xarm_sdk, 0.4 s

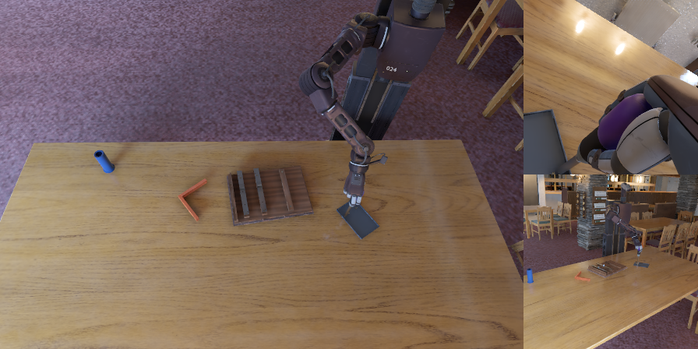R 564 -79 154, 2 13 -99, 100 -8 1, 23, tips 13 20 104, 19 55 104, 6 56 104, -9 36 47, -18 35 42. Base. Camera 1162 -314 1180, -52 -9 -85, -21 98 2
arm.set_servo_cartesian([564.2, -79.1, 154.4, 179.2, -7.6, 85.8])
arm.set_gripper_position(238)
arm.move_thumb(12.9, 20.3, 104.4)
arm.move_index(19.5, 54.8, 104.2)
arm.move_middle(5.7, 56.1, 104.0)
arm.move_ring(-8.6, 36.4, 47.1)
arm.move_little(-18.3, 35.3, 42.3)
base.move(0.0, 0.0, 0.0)

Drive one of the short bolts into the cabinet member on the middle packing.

arm.set_servo_cartesian([580.2, -63.8, 155.4, 179.4, -7.6, 99.6])
arm.set_gripper_position(82)
arm.move_thumb(13.8, 36.8, 100.2)
arm.move_index(18.6, 48.6, 102.2)
arm.move_middle(5.1, 49.4, 101.6)
arm.move_ring(-9.0, 35.9, 46.7)
arm.move_little(-17.8, 34.9, 42.7)
base.move(0.0, -0.1, 0.0)
